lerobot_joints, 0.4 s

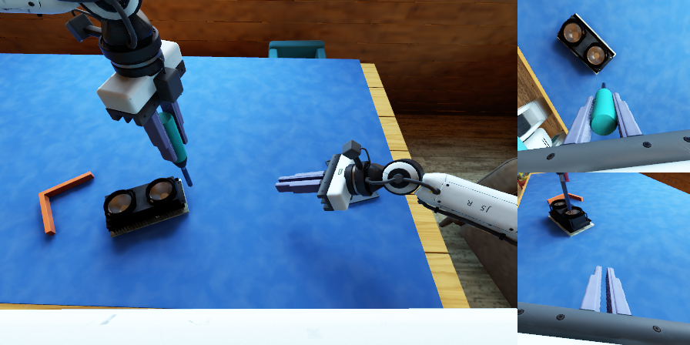R joints 40 51 -71 102 -87 27 -36, 460 -60 79, 28 77 -57, 89 -43 -14, 9. L joints 110 37 -110 105 -76 79 137, 443 156 246, 0 0 -100, 96 -29 -1, 33. Torso joints 407. Base. Head 0 56. Camera 141 0 604, 56 0 -83, 0 -100 0
{"right_j1.pos": 39.6, "right_j2.pos": 50.7, "right_j3.pos": -70.9, "right_j4.pos": 101.7, "right_j5.pos": -87.1, "right_j6.pos": 27.3, "right_j7.pos": -36.4, "right_grip.pos": 7, "left_j1.pos": 110.3, "left_j2.pos": 36.7, "left_j3.pos": -109.5, "left_j4.pos": 105.0, "left_j5.pos": -76.2, "left_j6.pos": 79.3, "left_j7.pos": 136.8, "left_grip.pos": 26, "t1.pos": 407.4, "forward.pos": 0.0, "left.pos": 0.0, "turn_left.pos": 0.0, "pan.pos": -0.1, "tilt.pos": 56.0}

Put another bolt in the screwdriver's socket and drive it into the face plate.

{"right_j1.pos": 55.0, "right_j2.pos": 48.5, "right_j3.pos": -75.7, "right_j4.pos": 92.2, "right_j5.pos": -97.0, "right_j6.pos": 52.9, "right_j7.pos": -10.9, "right_grip.pos": 8, "left_j1.pos": 107.9, "left_j2.pos": 42.6, "left_j3.pos": -112.4, "left_j4.pos": 106.9, "left_j5.pos": -80.4, "left_j6.pos": 76.8, "left_j7.pos": 133.6, "left_grip.pos": 0, "t1.pos": 407.4, "forward.pos": -0.1, "left.pos": 0.1, "turn_left.pos": 0.0, "pan.pos": -0.1, "tilt.pos": 55.9}
